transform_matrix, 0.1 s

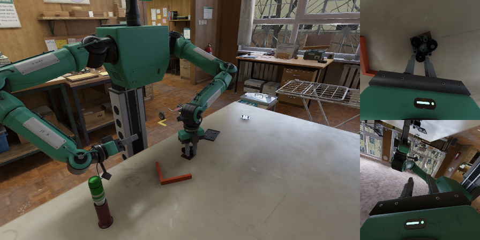R 398 -307 183, 0 100 -1, -87 -1 -50, 37. L 509 -72 43, 0 0 -100, 40 92 0, 25. Base. Camera 1014 -663 602, -62 64 -45, 72 69 -2
right matrix: 0.499 -0.867 -0.002 0.398 -0.009 -0.007 1.000 -0.307 -0.867 -0.499 -0.011 0.183; gripper: 0.037
left matrix: -0.917 0.400 -0.003 0.509 0.400 0.917 0.000 -0.072 0.003 -0.001 -1.000 0.043; gripper: 0.025
base: 0.000 0.000 0.000

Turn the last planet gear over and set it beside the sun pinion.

right matrix: 0.502 -0.865 -0.001 0.398 -0.008 -0.006 1.000 -0.307 -0.865 -0.502 -0.010 0.184
left matrix: -0.917 0.400 -0.003 0.509 0.400 0.917 0.000 -0.072 0.002 -0.001 -1.000 0.055; gripper: 0.000
